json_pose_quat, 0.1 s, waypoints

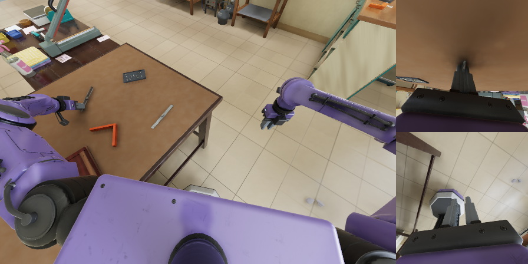R 480 -230 111, 0 0 -100, 16 -99 0, 19. L 483 772 18, 60 13 -79, -20 98 1, 3. Base. Camera 114 12 629, 47 9 -88, 19 -98 0
{"right": {"position": [0.480, -0.230, 0.111], "rotation": [0.001, -0.997, -0.080, 0.001], "gripper": 0.019}, "left": {"position": [0.483, 0.772, 0.018], "rotation": [0.323, -0.096, 0.941, 0.036], "gripper": 0.003}, "base": [0.000, 0.000, 0.000]}

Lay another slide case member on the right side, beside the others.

{"right": {"position": [0.479, -0.231, 0.112], "rotation": [0.001, -0.997, -0.079, -0.001]}, "left": {"position": [0.462, 0.746, 0.019], "rotation": [0.323, -0.099, 0.941, 0.033], "gripper": 0.000}, "base": [0.000, 0.000, -0.001]}
